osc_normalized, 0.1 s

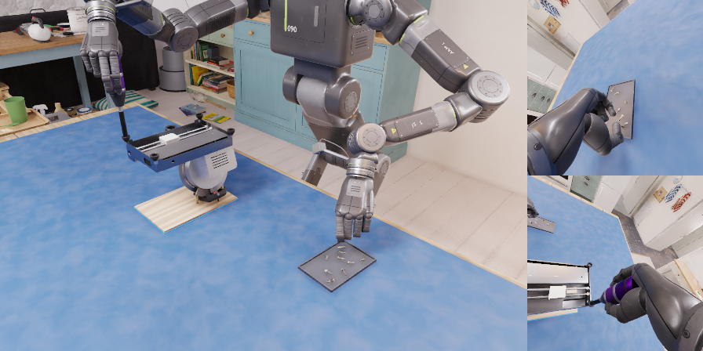R 631 -68 328, -1 2 -100, 57 82 1, 28, tips 16 27 124, 23 71 125, 6 70 125, -10 43 56, -22 42 51. L 390 414 36, 2 2 -100, -90 -44 -3, 4, tips 17 -33 107, 18 -61 108, 6 -44 75, -10 -40 66, -21 -39 60. Base. Camera 1058 834 621, -62 -62 -49, -71 70 0

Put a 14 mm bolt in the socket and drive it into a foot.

[0.004, 0.006, -0.001, 0.000, 0.000, 0.000, 0.72, 0.000, 0.000, 0.000, 0.001, 0.002, 0.006, 0.000, 0.000, 0.000, 0.000, 0.000, 0.000, 0.000, 0.000, 0.000, 0.000, 0.000, 0.000, 0.000, 0.000, 0.000, 0.92, 0.000, 0.000, 0.000, 0.000, 0.000, 0.000, 0.000, 0.000, 0.000, 0.000, 0.000, 0.000, 0.000, 0.000, 0.000, 0.000, 0.000, 0.000]
